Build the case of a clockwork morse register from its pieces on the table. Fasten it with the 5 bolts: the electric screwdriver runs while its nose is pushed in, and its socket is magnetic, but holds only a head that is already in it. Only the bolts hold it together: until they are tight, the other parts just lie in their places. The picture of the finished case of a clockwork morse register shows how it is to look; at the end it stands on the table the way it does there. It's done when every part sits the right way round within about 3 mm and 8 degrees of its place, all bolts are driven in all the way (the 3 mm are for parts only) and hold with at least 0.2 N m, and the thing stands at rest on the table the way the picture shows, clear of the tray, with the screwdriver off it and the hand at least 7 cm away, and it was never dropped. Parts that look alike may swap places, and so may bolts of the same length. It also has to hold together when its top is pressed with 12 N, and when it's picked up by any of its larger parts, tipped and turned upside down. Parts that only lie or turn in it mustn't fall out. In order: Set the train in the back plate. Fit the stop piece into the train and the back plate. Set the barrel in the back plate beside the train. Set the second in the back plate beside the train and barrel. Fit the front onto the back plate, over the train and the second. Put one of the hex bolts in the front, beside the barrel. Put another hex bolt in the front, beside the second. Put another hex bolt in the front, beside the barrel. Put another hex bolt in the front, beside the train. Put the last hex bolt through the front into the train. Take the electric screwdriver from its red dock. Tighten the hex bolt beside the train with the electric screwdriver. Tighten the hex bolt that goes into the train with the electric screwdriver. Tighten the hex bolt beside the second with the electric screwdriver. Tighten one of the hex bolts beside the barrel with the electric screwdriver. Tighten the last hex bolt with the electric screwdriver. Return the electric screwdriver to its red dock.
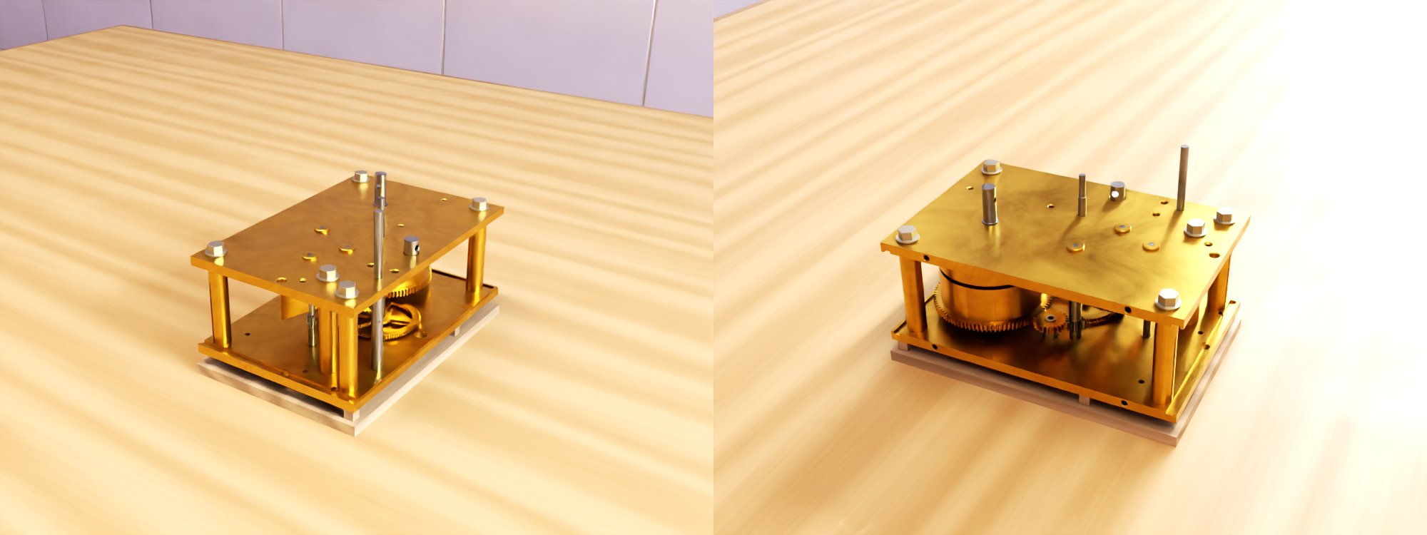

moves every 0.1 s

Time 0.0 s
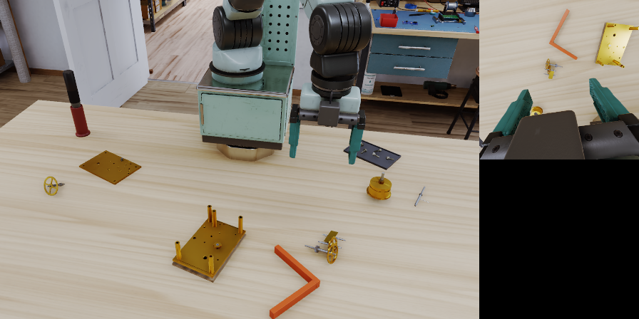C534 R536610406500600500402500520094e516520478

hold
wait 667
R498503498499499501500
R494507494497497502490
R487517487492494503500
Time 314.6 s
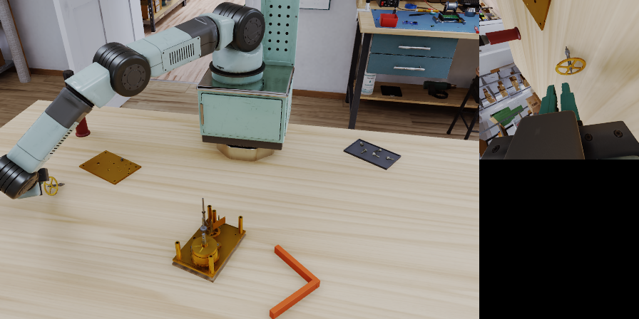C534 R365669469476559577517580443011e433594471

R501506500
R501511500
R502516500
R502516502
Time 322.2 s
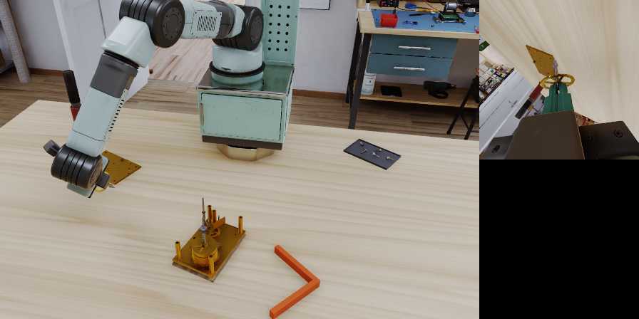C534 R413658452483568572456560433004e458561458

R547486480495515511500
R547485481495515511500
R547486480494515512500
R547487480495515511500
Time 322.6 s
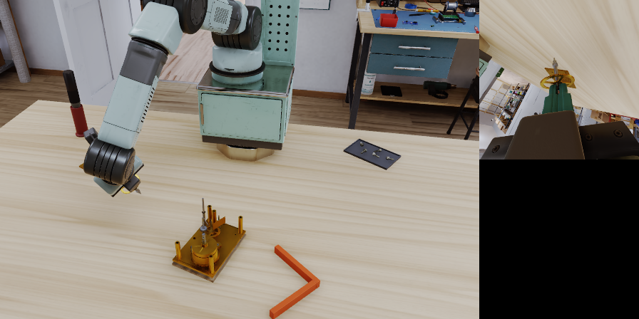C534 R434652444486571569432544441004e470554456

R547486480495516511500
R546486481495516511500
R546486481495516511500
R548485480495516511500
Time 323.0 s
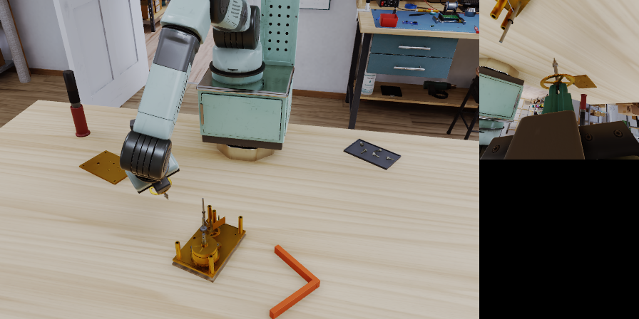C534 R455645435489574566413526457004e483549455

R547486481496516510500
R549489481496517510500
R547496482496516510500
R542504484497515509500
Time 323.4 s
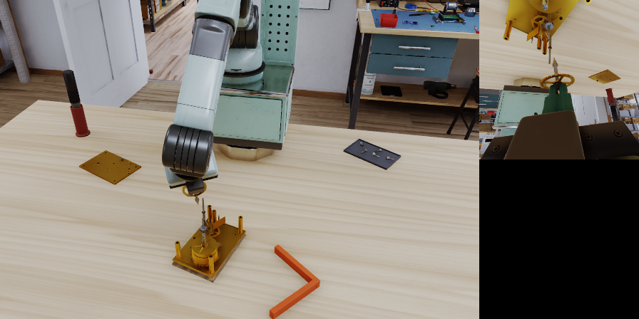C534 R476641427493577563403509479004e494548454

R533515487497513507500
R523524490498509505500
R511529495499505503500
R503531498
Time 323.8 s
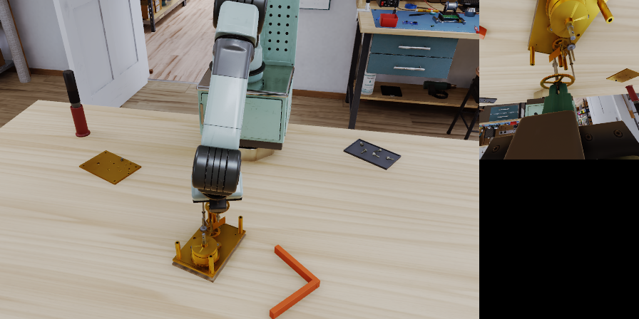C534 R487650422495578562400500493004e500555450

R500530500
R500527500
R500519500
R500510499
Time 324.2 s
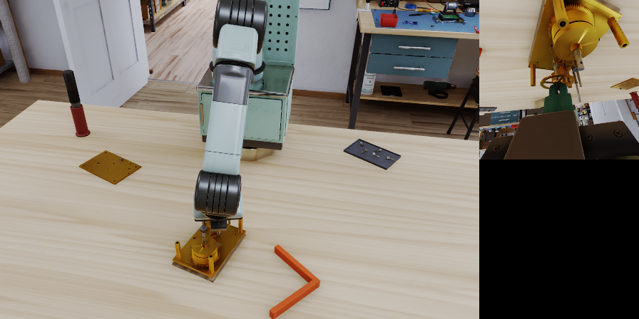C534 R487662422496578562400500493004e499563448

hold
hold
hold
hold
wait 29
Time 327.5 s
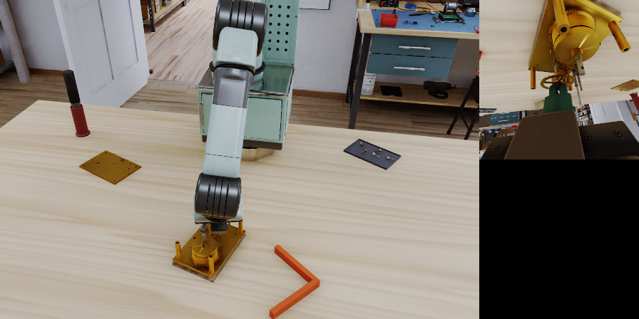C534 R487663422496578562400500493004e499564447

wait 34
R499501500
R499502500499499500500
R500503500e504501500
R500503499
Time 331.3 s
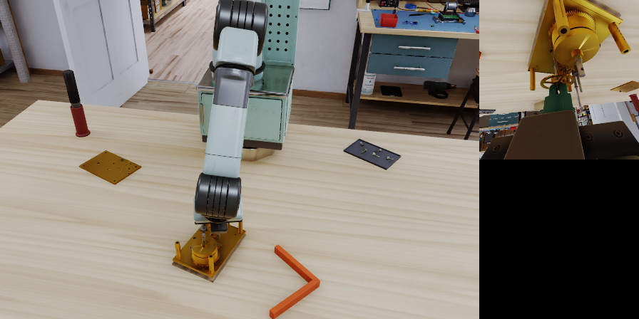C534 R487663422495579561400500492004e500564447

R500503499
R500502499
R500502500
R500503500
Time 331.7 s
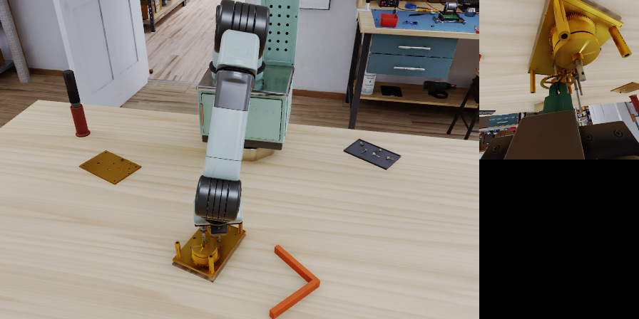C534 R487664422495579561400500492004e500565447

hold
R501501500
R500501500
R500502500
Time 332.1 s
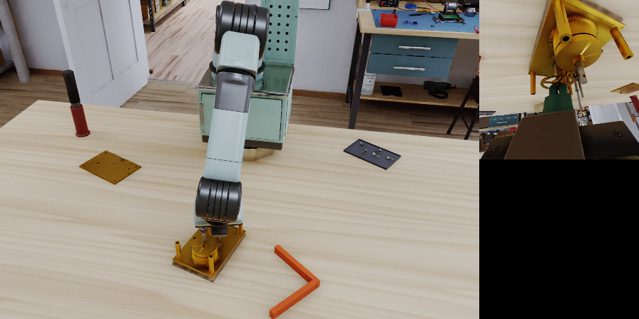C534 R487665422495579561400500492004e500565447

hold
R500501499500500501500
R501501499
R501501500501500501500
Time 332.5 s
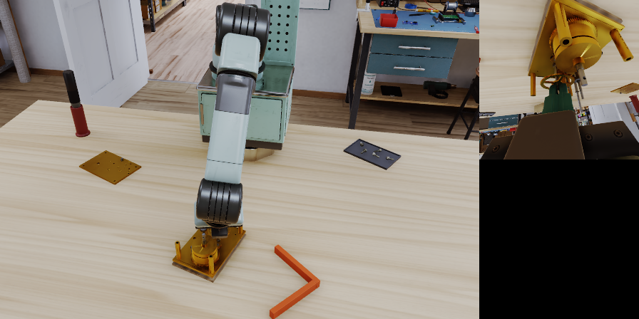C534 R487666422494579561400499492004e500566447

R500501500500499501500
R500501500500498500500
R500501500500501500500
R500501500500503500500
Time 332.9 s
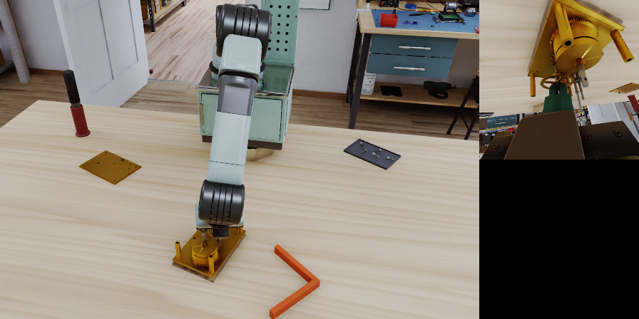C534 R487666422493579562400498492003e501567447

R500501500
R500501500500499499500
hold
R499502501500500499500
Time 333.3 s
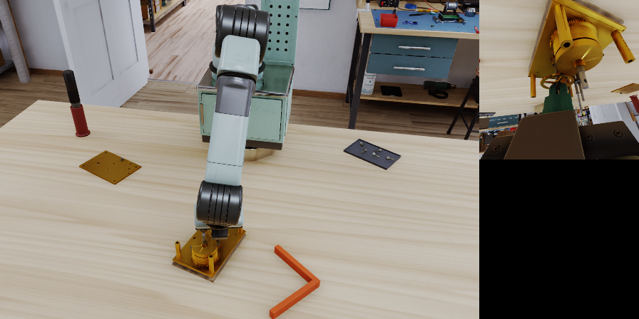C534 R487667422494579562400499492003e500567447

R499503501
hold
R500500500
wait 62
R500500500500500500514
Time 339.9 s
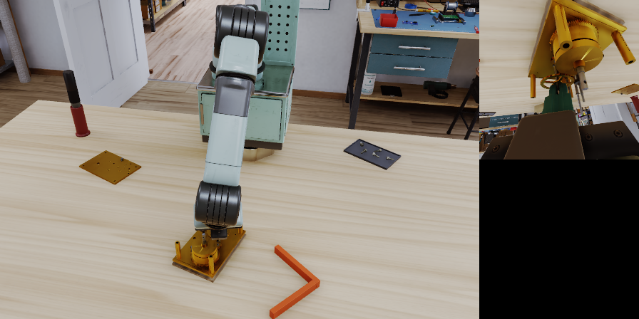C534 R487667422495579562400500493003e500567447

R500500500500500500507
hold
hold
hold
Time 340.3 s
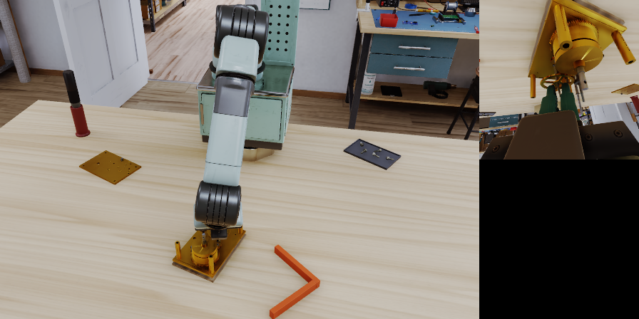C534 R487667422495579562400500493010e500567447

hold
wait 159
R500495500
R499489500
R495478505499501500500
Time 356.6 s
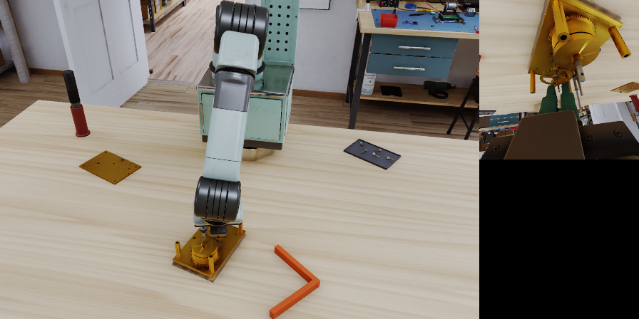C534 R486663422495579561400500493010e500565447

R489469512497502501500
R480466521495503503500
R473472529494505503500
R469486533492507503500
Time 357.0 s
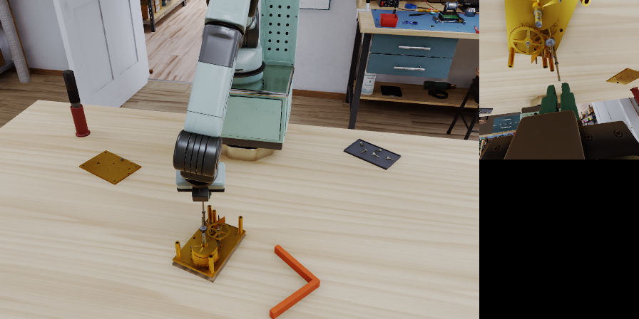C534 R477651432496584554400496499010e497546455

R467499535492507504500
R467507536492507504500
R467510537492507504500
R467510537492507503500
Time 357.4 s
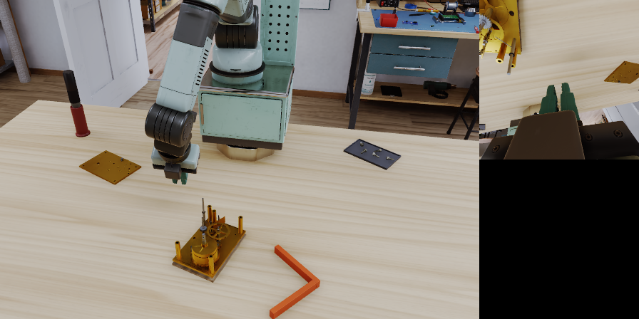C534 R462654449497590544401491511010e491535462

R468510537492507503500
R468511537492508503500
R468511536492508502505
R467512536492508502500
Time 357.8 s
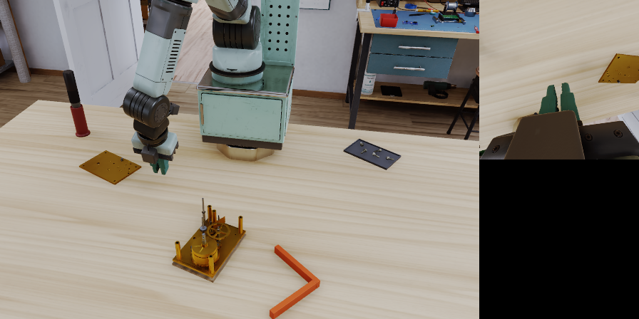C534 R448659465498595533404490524014e480531467

R468512534492507502500
R468510535492507502500
R466509537492508502500
R466509536492508501500
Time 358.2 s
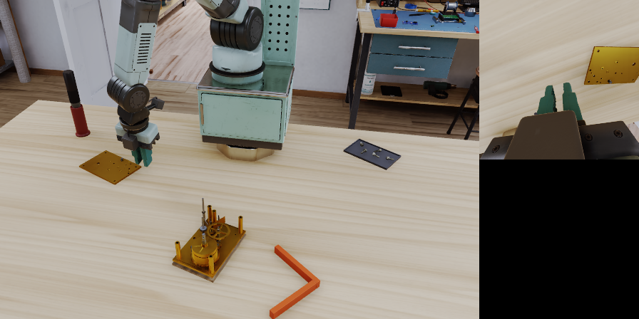C534 R433664481499598521407491537015e463530475

R466509538492508501500
R467509537492508501500
R468510536492508501500
R469513536492508500500
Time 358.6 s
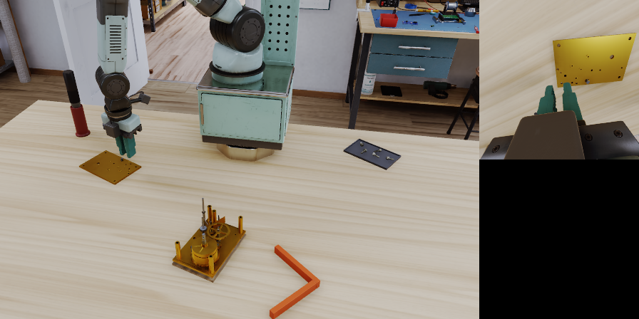C534 R418668497500600509413496549015e442530493

R472517535493508500500
R477523528494507500500
R483526519496504500500
R491520510498502500500
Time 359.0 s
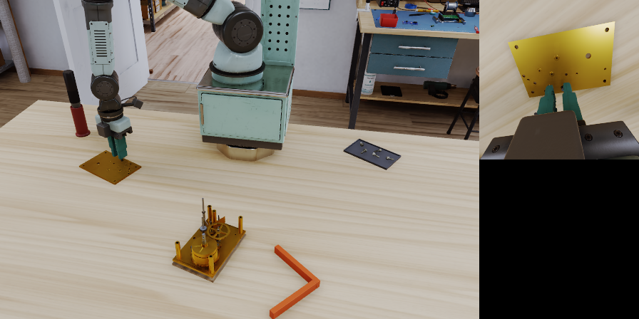C534 R409678508501600501417500556015e426538511

R497511504
R499504500
R499501500
hold
